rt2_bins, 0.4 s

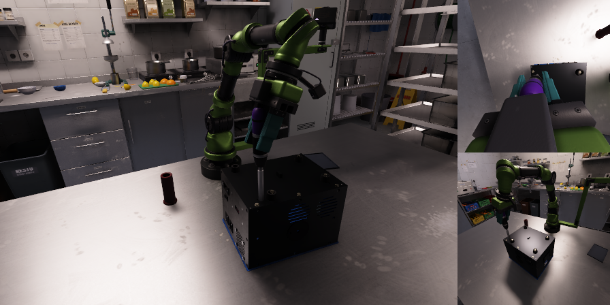R 473 -114 323, 3 -39 -92, -100 0 -3, 35. Camera 886 -369 524, -83 38 -42, 43 90 -3

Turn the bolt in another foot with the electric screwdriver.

0 128 128 128 128 128 128 255
